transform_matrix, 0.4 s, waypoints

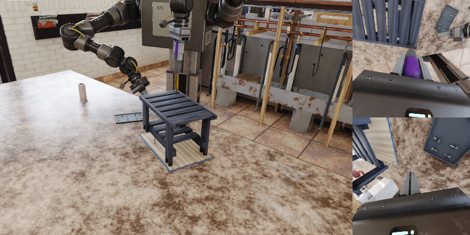R 350 -30 96, 11 59 -80, -35 -73 -59, 2. L 416 141 360, 3 -2 -100, -71 -70 -1, 32. Base. Camera 1478 517 624, -85 -30 -44, -35 94 3
right matrix: 0.929 -0.355 0.105 0.350 -0.345 -0.728 0.593 -0.030 -0.134 -0.587 -0.798 0.096; gripper: 0.002
left matrix: 0.704 -0.710 0.033 0.416 -0.709 -0.705 -0.024 0.141 0.040 -0.006 -0.999 0.360; gripper: 0.032
base: 0.000 0.000 0.000

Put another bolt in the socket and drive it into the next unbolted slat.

right matrix: 0.965 0.222 0.140 0.353 0.030 -0.623 0.781 -0.031 0.261 -0.750 -0.608 0.122; gripper: 0.000
left matrix: 0.704 -0.709 0.033 0.417 -0.709 -0.705 -0.030 0.142 0.044 -0.002 -0.999 0.355; gripper: 0.000
